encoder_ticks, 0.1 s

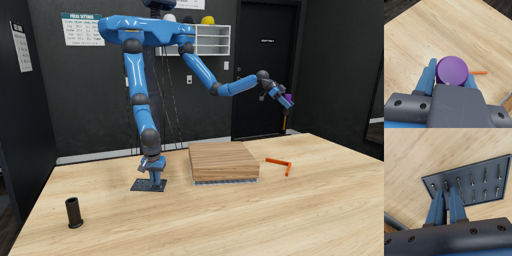R joints 28 36 46 5 -91 -153, 546 -438 794, -11 15 -98, -82 -58 0, 12. L joints 7 39 75 2 -65 -3, 809 297 1062, 76 5 -65, 7 -100 0, 41. Torso joints 704. Base. Camera 1286 -963 1317, -67 68 -30, 72 70 -1
2362,2456,2571,2102,1013,306,12,2128,2496,2899,2076,1311,2012,41,704,0,0,2048

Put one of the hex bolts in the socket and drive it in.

2362,2455,2563,2100,1028,306,12,2128,2495,2903,2075,1309,2013,31,704,0,0,2048
